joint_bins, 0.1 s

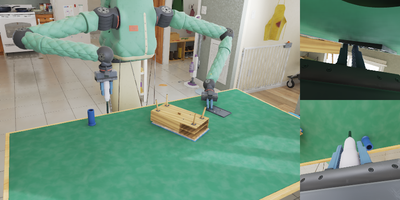R joints 65 74 -75 123 -101 87 49, 608 -402 232, 0 0 -100, -1 -100 0, 35. L joints 57 68 -105 114 -45 -21 -67, 654 303 17, 73 -50 -47, 57 82 0, 12. Torso joints 761. Base. Camera 1829 -773 766, -81 42 -42, 45 89 2

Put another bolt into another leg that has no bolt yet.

128 128 128 128 128 128 128 1 128 128 128 128 128 128 128 0 128 128 128 128
